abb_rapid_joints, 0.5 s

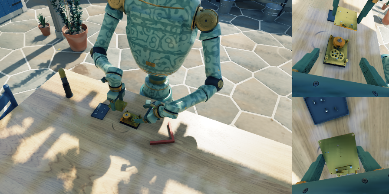R joints 34 16 -50 100 82 -133 12, 399 -87 109, 1 1 -100, -100 -1 -1, 73. L joints 27 27 -39 89 106 -84 -40, 407 65 112, -9 -76 -64, -99 4 10, 93. Torso joints 400. Base. Camera 1054 351 983, -64 -26 -72, -41 91 3
T_ROB_R: MoveAbsJ [33.9,16.0,-50.1,99.6,82.0,-132.9,11.8], vmax, fine, tool0;
T_ROB_R: g_MoveTo 72.8;
T_ROB_L: MoveAbsJ [26.5,27.1,-38.7,89.2,105.7,-84.3,-40.3], vmax, fine, tool0;
T_ROB_L: g_MoveTo 92.8;
Set_torso [399.5];
Set_base [0.0,0.0,0.0];

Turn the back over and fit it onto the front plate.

T_ROB_R: MoveAbsJ [30.9,31.9,-41.3,108.9,91.5,-133.4,5.5], vmax, fine, tool0;
T_ROB_R: g_MoveTo 62.7;
T_ROB_L: MoveAbsJ [41.7,19.0,-58.9,95.4,85.5,-102.9,13.8], vmax, fine, tool0;
T_ROB_L: g_MoveTo 72.7;
